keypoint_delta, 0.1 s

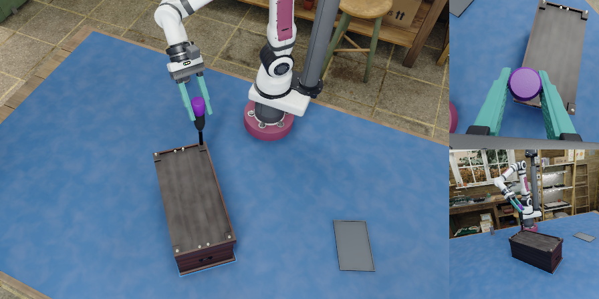R -63 759 633, 27 77 -57, -90 0 -43, 35. Camera 1068, 0 82 57, 100 0 0

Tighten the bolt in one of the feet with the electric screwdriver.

R500501500490501496508501505
